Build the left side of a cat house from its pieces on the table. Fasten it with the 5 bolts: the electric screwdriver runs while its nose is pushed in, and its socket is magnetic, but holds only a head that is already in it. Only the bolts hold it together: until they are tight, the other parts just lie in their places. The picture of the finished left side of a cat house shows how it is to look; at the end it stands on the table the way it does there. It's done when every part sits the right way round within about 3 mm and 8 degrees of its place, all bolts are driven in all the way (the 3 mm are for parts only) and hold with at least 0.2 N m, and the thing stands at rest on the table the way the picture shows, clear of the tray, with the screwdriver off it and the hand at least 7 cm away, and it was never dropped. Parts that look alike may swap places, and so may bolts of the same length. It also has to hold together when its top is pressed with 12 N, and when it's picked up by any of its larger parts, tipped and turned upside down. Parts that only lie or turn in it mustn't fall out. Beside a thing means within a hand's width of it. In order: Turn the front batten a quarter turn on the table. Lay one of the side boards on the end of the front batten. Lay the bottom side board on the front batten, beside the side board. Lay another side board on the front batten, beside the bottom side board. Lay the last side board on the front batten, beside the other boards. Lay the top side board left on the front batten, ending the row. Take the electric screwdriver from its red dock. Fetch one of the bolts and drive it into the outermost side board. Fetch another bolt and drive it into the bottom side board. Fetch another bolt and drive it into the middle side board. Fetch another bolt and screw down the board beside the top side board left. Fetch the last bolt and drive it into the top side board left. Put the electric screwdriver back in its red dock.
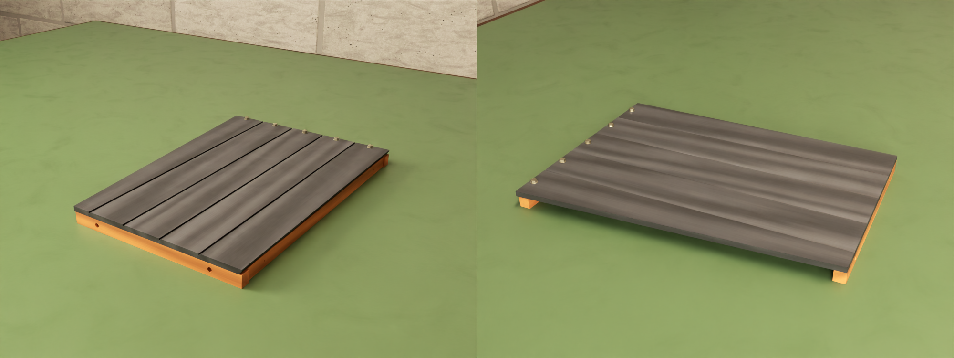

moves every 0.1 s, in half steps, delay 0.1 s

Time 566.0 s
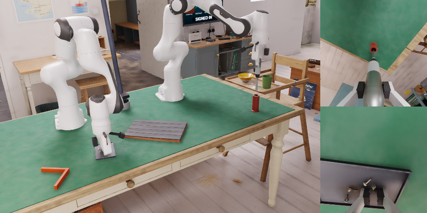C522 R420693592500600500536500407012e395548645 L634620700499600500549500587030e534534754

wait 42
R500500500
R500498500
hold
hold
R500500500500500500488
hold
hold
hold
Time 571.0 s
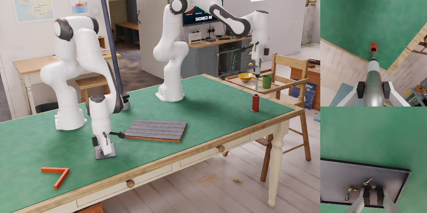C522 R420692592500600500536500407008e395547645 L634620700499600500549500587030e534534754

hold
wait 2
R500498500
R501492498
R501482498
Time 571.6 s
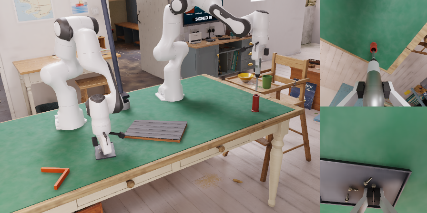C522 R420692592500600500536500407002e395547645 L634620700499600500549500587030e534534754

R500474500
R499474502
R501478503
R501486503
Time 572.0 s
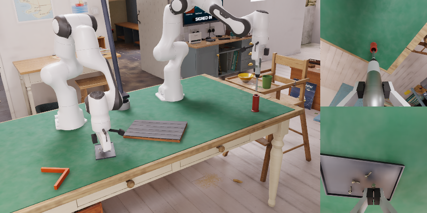C522 R420688592500600500536500407002e392544648 L634620700499600500549500587030e534534754

R500494500
hold
hold
hold
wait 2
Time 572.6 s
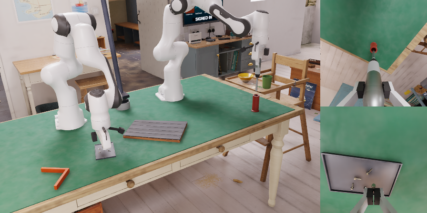C522 R420686592500600500536500407002e391543650 L634620700499600500549500587030e534534754

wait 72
R500498500 L498500499
R500490500 L491500496502494501500
R504482502 L479502488503490504500
R514474507504500497500 L457504475503482508500
R530472517508500493500 L435508464506472512500
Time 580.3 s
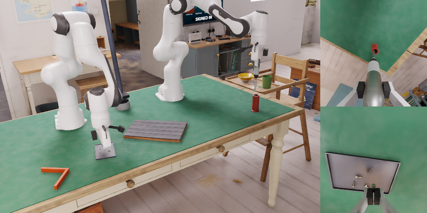C522 R421684592500600501536500407002e390542651 L631620698498600501544500590030e533534754

R551480533514500489500 L415508455508464515500
R570492547520500485500 L406508450509460518500
R582496555525500481500 L405510448508460520500
R586496557526500479500 L404512447508460520500
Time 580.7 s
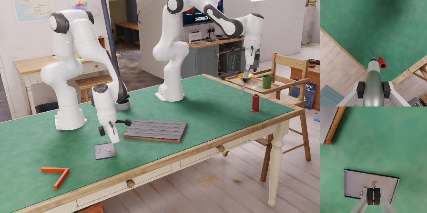C522 R433680600508599512536508407002e388540653 L613622688486599504518498598030e530533755

R587496560526500479500 L404510447509458518500
R589496560527500480500 L404508447511458519500
R589496560527500480500 L404508445513460520500
R589496559527500477500 L405512443513460520500
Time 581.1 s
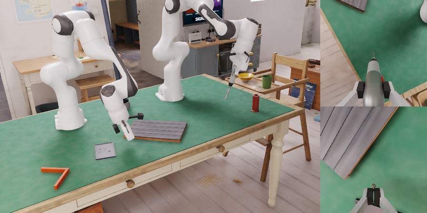C522 R451679613522593530538520410002e391542652 L593625677471596505487491599030e528533753

R591496560527500477500 L405512443515460519500
R592492558527500480500 L406512446518462518500
R590492557527502480500 L406514446518462518500
R588494558527502477500 L406514446520462519500
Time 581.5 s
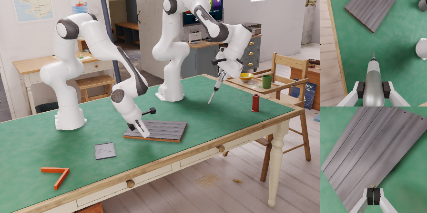C522 R470678625535581547542531415002e395546649 L573628665458591506461476589030e526533749

R587494560527502477500 L404512445520462519500
R589494560526500479500 L403512444520464519500
R589494559526500479500 L403510444520464519500e486510469
R588494558526502479500 L407514449520464519500
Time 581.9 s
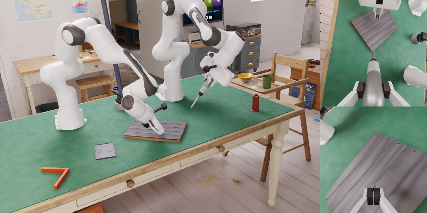C522 R489676638545565560547540421002e401551646 L553631653445583506443458570030e525535743

R573492546522502482500 L422514458517472515500
R557488534516502485500 L442516472511480510500
R537486516510502494500 L462516486506490505500
R522486506 L478516496501496503500
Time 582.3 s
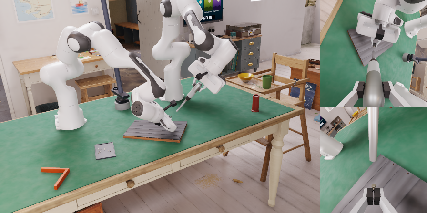C522 R503674647553551568551545427002e406558642 L537634646437578504435445553030e522537738

R509492500501500498500 L489512499
hold
R498500499
hold
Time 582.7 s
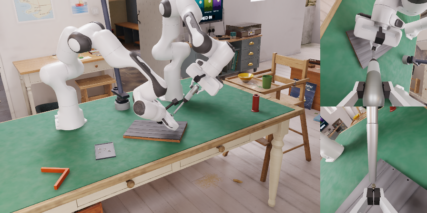C522 R505673647553550569551546427002e406559642 L535636645437577503435445553030e522537737

hold
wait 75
R504498502
R507494503
R507492503
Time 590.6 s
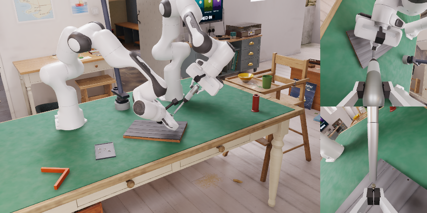C522 R505673647553550569551546427002e406558642 L535636645437577503435445553030e522537737

R504494500
R504496497
R505496498
R504496500
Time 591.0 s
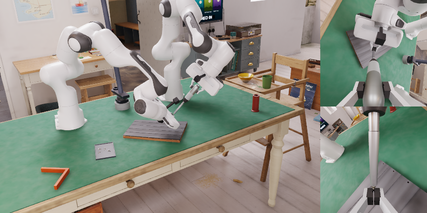C522 R506671647553550569551546427002e407558643 L535636645437577503435445553030e522537737

R504496500
R505494498
R507492499
R509490500
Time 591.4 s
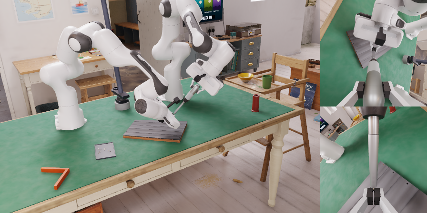C522 R507671647553550569551546427002e407558643 L536636645437577503435445553030e522537738

R509488500
R509488500
R511490501
hold
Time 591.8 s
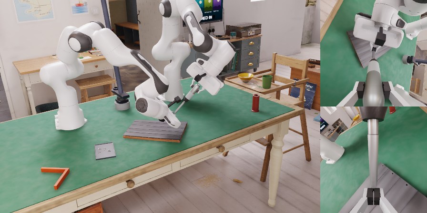C522 R508670647553550569551546427001e407558643 L536635645437577503435445552030e522537738

R506492501
R502494501
R500498500 L493504501501500503500
R496500500
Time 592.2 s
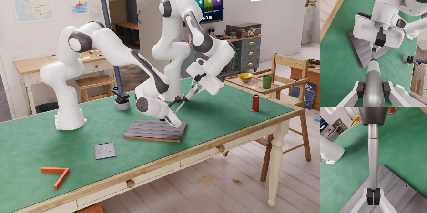C522 R508669647553550569551546427002e407558643 L536635645437578503435445552030e522537738

R494502499
R494502499
R496504498
R496504498 L500500500
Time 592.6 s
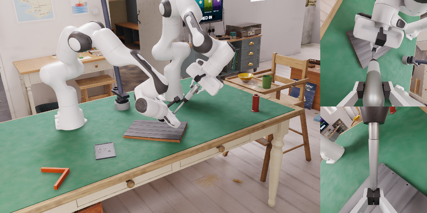C522 R507670647553550569551546427001e406558643 L535636645436577503435445552030e522537738

hold
R498502499
hold
hold
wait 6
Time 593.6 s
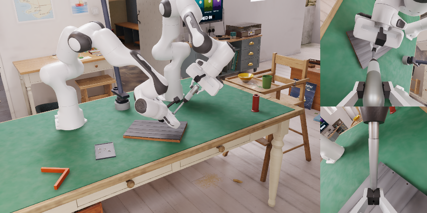C522 R507670647553550569551546427001e406558643 L535636645436577503435445552030e522537737

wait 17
R503498499
R503496499
R503496499500500500515
R502498501500500500511
hold
